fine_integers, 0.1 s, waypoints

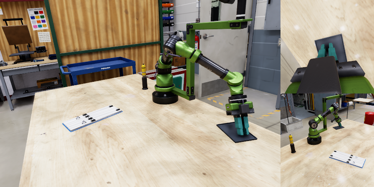R -36 547 21, 15 39 -91, 93 -36 0, 13. Camera 621 1013 473, -38 -86 -33, -90 43 -8
-3603,54676,2148,-23457,-16163,-5154,1319

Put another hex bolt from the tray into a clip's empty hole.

-3567,54692,2198,-23520,-16210,-5048,519
